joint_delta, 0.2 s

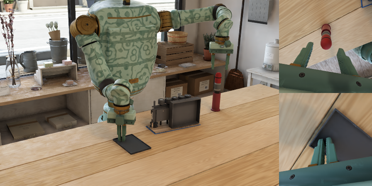R joints 33 -11 19 92 39 -145 80, 492 -278 15, 0 0 -100, 68 73 0, 6. L joints 120 63 -111 113 129 -102 39, 450 315 230, 0 1 -100, -65 -76 -1, 56. Torso joints 296. Base. Camera 1655 -979 680, -78 53 -32, 56 83 1

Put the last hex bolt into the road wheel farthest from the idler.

R494518480499535487531494
